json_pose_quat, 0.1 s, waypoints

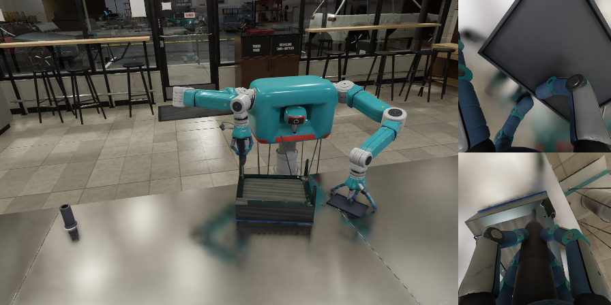R 352 -329 219, 1 3 -100, -25 97 2, 25, tips 0 -19 122, 18 0 122, 0 19 122, -19 0 122. L 497 134 1, 0 -1 -100, 59 -81 1, 9, tips 0 11 110, 96 0 108, 0 -11 111, -96 0 109. Base. Camera 1484 -544 793, -89 12 -45, 15 99 -3
{"right": {"position": [0.352, -0.329, 0.219], "rotation": [0.007, -0.127, 0.992, 0.012], "gripper": 0.025, "thumb": [0.000, -0.019, 0.122], "index": [0.018, 0.000, 0.122], "middle": [0.000, 0.019, 0.122], "ring": [-0.019, 0.000, 0.122]}, "left": {"position": [0.497, 0.134, 0.001], "rotation": [0.003, 0.950, 0.312, 0.000], "gripper": 0.009, "thumb": [0.000, 0.011, 0.110], "index": [0.096, 0.000, 0.108], "middle": [0.000, -0.011, 0.111], "ring": [-0.096, 0.000, 0.109]}, "base": [0.000, 0.000, 0.000]}

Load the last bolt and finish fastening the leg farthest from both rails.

{"right": {"position": [0.352, -0.329, 0.213], "rotation": [0.004, -0.127, 0.992, 0.014], "gripper": 0.011, "thumb": [0.000, 0.006, 0.107], "index": [-0.016, -0.003, 0.096], "middle": [0.001, -0.015, 0.096], "ring": [0.016, -0.002, 0.096]}, "left": {"rotation": [0.004, 0.952, 0.306, 0.000], "gripper": 0.011, "thumb": [0.000, 0.013, 0.113], "ring": [-0.096, 0.000, 0.108]}}
